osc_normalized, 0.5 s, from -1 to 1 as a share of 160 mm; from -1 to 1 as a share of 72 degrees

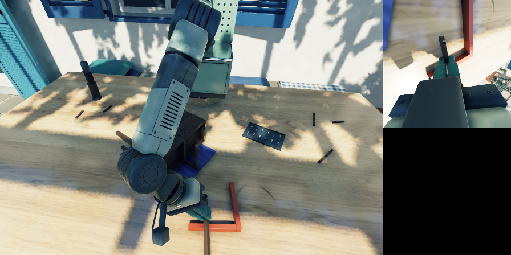R 612 70 36, -7 56 -82, -10 82 57, 8. Camera 816 60 502, -74 -9 -66, -14 99 1

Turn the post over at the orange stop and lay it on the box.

[0.006, -0.026, -0.012, 0.203, 0.022, 0.003, 0.99]
